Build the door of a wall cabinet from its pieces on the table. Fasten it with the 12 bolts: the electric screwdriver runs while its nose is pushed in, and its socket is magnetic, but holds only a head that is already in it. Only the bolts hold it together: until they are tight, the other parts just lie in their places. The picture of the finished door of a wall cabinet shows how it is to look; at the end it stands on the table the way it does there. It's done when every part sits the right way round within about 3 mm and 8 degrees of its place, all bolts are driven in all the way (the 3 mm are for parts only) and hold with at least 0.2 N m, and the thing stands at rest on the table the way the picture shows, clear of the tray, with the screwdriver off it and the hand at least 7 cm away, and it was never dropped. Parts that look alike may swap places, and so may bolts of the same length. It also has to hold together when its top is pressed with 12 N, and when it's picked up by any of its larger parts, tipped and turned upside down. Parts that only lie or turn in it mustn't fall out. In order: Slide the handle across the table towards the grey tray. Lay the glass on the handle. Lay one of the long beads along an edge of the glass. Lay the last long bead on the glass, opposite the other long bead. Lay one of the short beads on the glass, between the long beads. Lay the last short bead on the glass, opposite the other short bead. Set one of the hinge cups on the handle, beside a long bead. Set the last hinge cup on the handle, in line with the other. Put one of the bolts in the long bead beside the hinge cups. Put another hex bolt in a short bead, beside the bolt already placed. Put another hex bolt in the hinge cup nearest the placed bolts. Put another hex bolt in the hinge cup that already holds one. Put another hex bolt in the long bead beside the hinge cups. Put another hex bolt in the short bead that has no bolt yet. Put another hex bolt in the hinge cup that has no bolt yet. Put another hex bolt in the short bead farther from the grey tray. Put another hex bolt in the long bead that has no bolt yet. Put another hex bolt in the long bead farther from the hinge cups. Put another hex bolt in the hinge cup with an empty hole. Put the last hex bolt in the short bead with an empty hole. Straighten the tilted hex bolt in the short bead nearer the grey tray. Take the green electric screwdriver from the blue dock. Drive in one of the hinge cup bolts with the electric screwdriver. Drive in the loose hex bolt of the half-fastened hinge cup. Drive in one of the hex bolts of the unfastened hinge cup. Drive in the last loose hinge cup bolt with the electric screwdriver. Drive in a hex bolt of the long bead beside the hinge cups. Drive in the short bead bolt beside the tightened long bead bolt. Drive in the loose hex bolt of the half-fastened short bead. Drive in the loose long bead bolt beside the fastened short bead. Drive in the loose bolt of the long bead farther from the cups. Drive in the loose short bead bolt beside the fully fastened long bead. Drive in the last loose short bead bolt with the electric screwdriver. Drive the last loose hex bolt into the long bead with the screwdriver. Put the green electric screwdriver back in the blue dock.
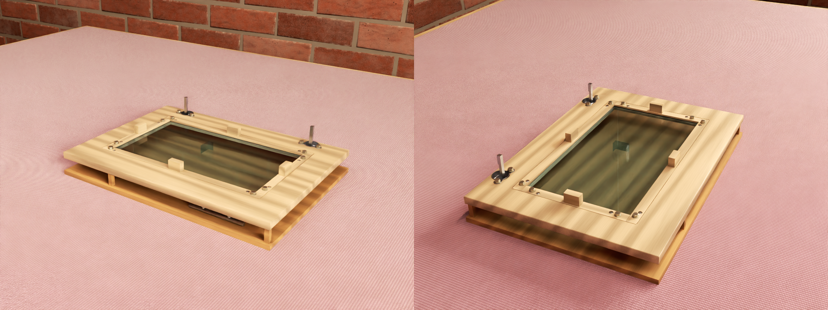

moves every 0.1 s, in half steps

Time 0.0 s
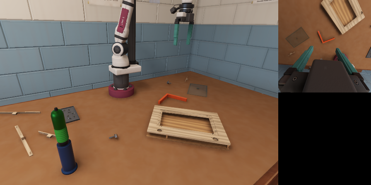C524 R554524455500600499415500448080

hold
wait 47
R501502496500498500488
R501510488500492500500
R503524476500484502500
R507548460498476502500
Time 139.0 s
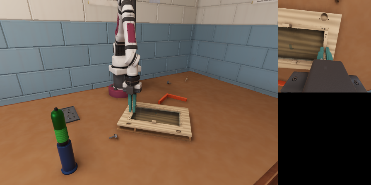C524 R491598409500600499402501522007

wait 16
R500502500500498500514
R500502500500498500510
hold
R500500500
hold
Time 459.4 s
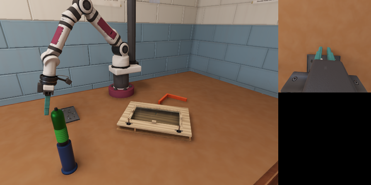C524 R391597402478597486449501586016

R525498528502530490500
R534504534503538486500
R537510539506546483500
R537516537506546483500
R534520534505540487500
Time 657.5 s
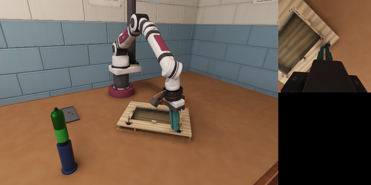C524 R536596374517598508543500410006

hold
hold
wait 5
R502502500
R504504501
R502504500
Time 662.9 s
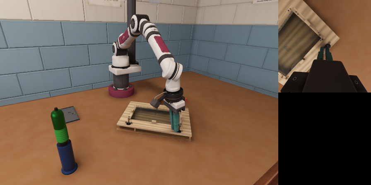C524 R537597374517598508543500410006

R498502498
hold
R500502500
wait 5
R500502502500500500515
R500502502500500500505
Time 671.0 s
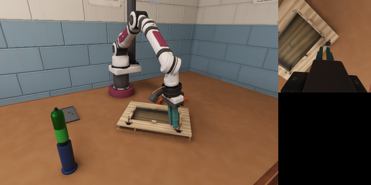C524 R533591374516599507544499410011

R410464499494494507500
R397472502494492507500
R392480507494492509500
R391486511496494509500
R389486512498494510500
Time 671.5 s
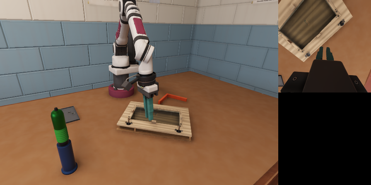C524 R507584376510599502549496413011

R388488514497494512500
R389492519495494511500
R391496523498494510500
R392498527498496510500
R393500530500496510500
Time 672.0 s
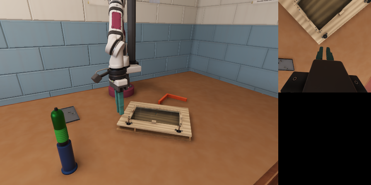C524 R478582381503600498554497416011

R394502534500496510500
R396504537500496510500
R399506541500496510500
R400510544502496511500
R400512546502496511500
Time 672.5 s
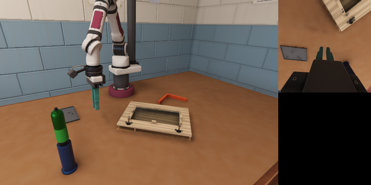C524 R454583390497600497557499418011

R400514546502496509500
R401518552504496509500
R404520557504498509500
R409526562505498507500
R413536563507498506500
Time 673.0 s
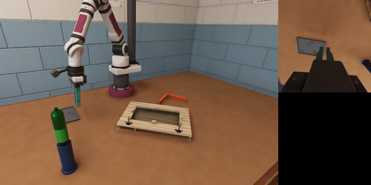C524 R427588406492600499559505420011

R427552552507498506500
R445562537505498503500
R469556520503498503500
R488546508
R498532502
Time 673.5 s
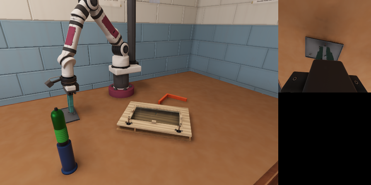C524 R415602414490599503561508421011

R498520498
R498510498
R500504500
hold
hold
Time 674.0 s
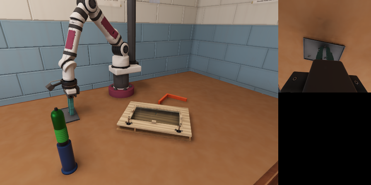C524 R415605414490599503561509421011

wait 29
R500502500
hold
hold
R500500500500500500489
hold
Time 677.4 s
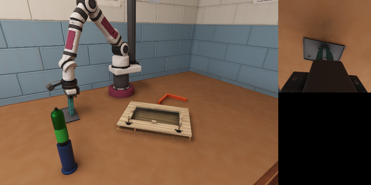C524 R415605414489599503561509421007

hold
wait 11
R500498500
R505484497
R510466494502498502500
R531460482507490508500
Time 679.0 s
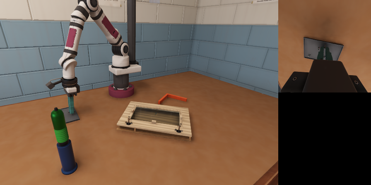C524 R416601414489599503561510421006

R555462471512484511500
R576470463513478517500
R587476460512476521500
R591482460509474524500
R590486462507472526500
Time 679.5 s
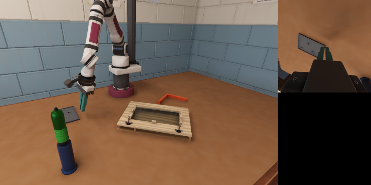C524 R435593404469595509571529436006

R589490468504472528500
R590492473500472529500
R590492475493470531500
R591490477489468530500
R593490479485468530500
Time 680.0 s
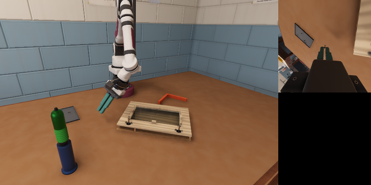C524 R459590396443582495574550455006

R595492486481466529500
R599494489476464527500
R600494491470462524500
R604496494467458519500
R607496499464456515500
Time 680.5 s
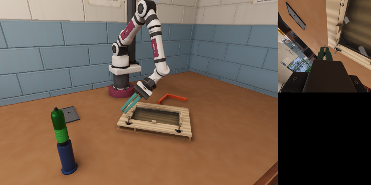C524 R485588393433560457574559467006

R610498504461456508500
R610498510461456502500
R610498514462454494500
R609500518464454488500
R608500522465456480500
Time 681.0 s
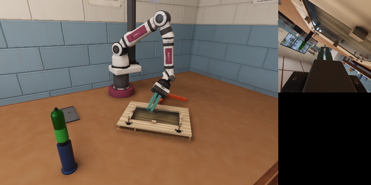C524 R514588396459537417585549480006

R607500527469456473500
R605502533474456468500
R603504537479456463500
R598508540484458460500
R588514538491462459500
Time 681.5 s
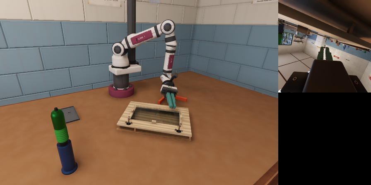C524 R539588403498523403597523503006

R563522528495472468500
R537528516498484481500
R515526507500492492500
R503520503
R500512500
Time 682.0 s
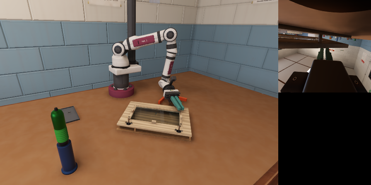C524 R551593408519517403598503520006

hold
hold
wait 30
R502502502
R502504500
R502504500
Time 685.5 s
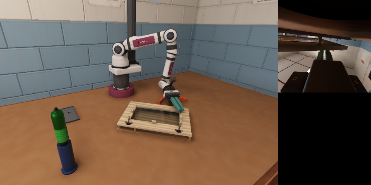C524 R551595409519517403598503520006

R500502500
hold
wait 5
R500502500
R502504500
R502504500
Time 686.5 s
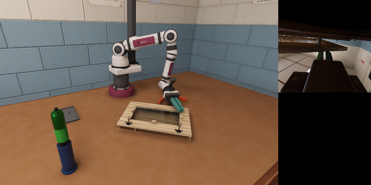C524 R551595409519517403598503520006

R500504500
R500504500
R498502502
hold
R500502500
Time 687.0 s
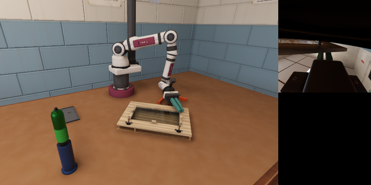C524 R551596409519517403598503520006

hold
R502502500
hold
hold
hold
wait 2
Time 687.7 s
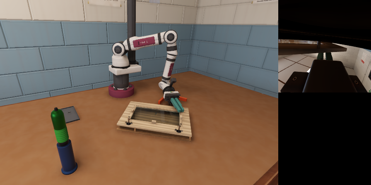C524 R551596409519517403598503520006

hold
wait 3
R498500500
R498498500
R498500500
R500502500
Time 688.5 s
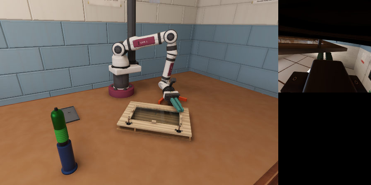C524 R551596409519517403598503520006

R502502500
R502502500
hold
hold
R500502498
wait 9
R500500500
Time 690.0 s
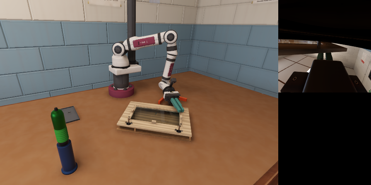C524 R551596409519517403598503520006

R500498502
hold
hold
R500502500
R500502498
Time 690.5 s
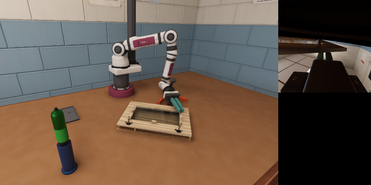C524 R551596409519517403598503520006

hold
hold
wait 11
R500502500500500500515
R500502500500500500505
R500500500
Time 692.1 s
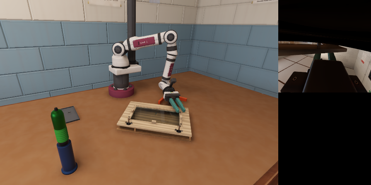C524 R551596409519517403598503520021

hold
hold
hold
hold
hold
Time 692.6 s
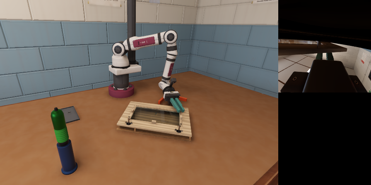C524 R551596409519517403598503520011

hold
hold
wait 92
R500496500
R500482500500502498500
R500468498504504493500
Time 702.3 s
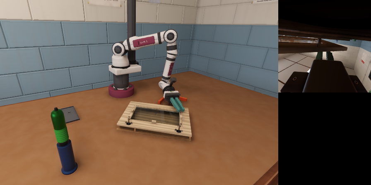C524 R551595409519517403598503519011

R503468495509512479500
R505478489516522467500
R505486487520528457500
R505490485521530451500
R503494484519530451500
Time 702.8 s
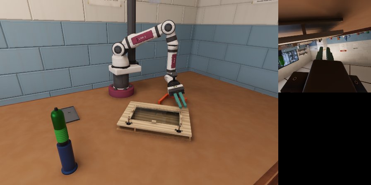C524 R552589406508525404597475502011

R503496486519530451500
R505498489519532451500
R505496487519532451500
R505496485519532453500
R505498487519532453500
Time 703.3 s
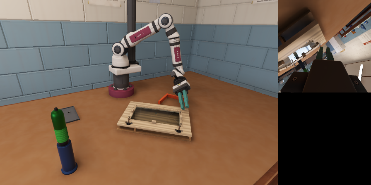C524 R553588402495542409568435466011

R505500487519532453500
R503498486517534452500
R503498486517534452500
R505498487517534452500
R505498489517534452500
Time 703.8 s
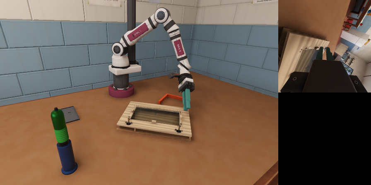C524 R554587398491557419526422442011

R505498489516536454500
R505500489516536454500
R503500486516536454500
R503498486516536454500
R503498488516538456500
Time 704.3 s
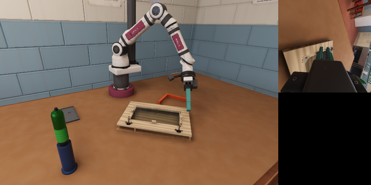C524 R555587394494573432467434432011

R503500488516538456500
R505500489516538456500
R505500487516540456500
R505500487516540456500
R505500487516540456500
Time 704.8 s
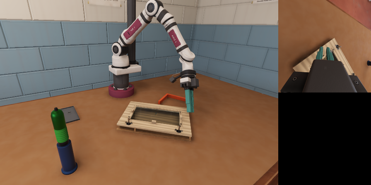C524 R556587391503583444423466446011

R503502486517538459500
R503502488516536465500
R502504490513530470500
R501514494507520479500
R501520496505510489500
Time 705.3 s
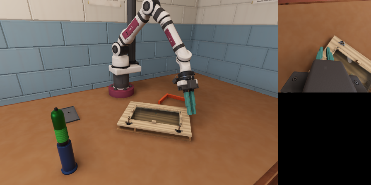C524 R556588388513586451405498470011

R500514498
hold
hold
hold
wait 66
R499496506
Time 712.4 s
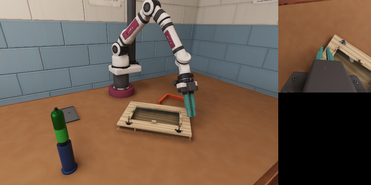C524 R557590388514586452404500471011

R494488517498502500500
R488488536496502501500
R481500557496502501500
R478512573
R477520577498502500500
